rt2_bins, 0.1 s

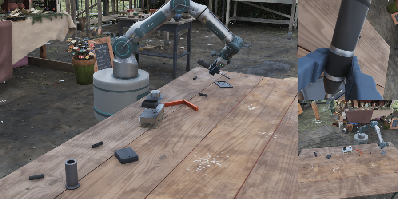R 485 278 112, -60 40 -69, -8 84 54, 30. Base. Camera 1203 -1803 703, -46 82 -34, 87 49 1

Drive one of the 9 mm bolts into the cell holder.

0 128 128 122 136 132 123 255 128 128 128
